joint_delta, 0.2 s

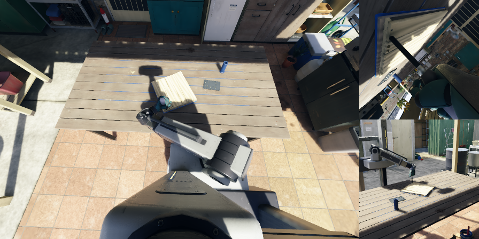R joints -60 62 58 -79 -99 23, 428 236 143, 18 -98 -1, 97 18 -15, 0, tips 36 66 101, 19 32 74, 5 29 74, -8 26 69, -20 27 70. Torso joints 690. Base. Camera 9 175 884, 36 1 -93, 3 -100 0

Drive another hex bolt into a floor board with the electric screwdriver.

R497499499497496511500t498503499i500499499m500500500r499503485l503500481 B500500500
